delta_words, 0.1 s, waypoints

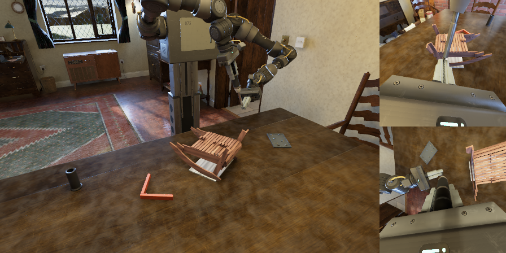R 199 254 982, 35 93 10, -54 29 -79, 31. L 269 423 1009, -46 42 -78, -77 25 59, 2. Base. Camera 657, -1 47 88, 100 2 0

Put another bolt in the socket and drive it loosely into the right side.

R up 1 tipright 1 close 31 L left 2 up 3 close 1 B500500501
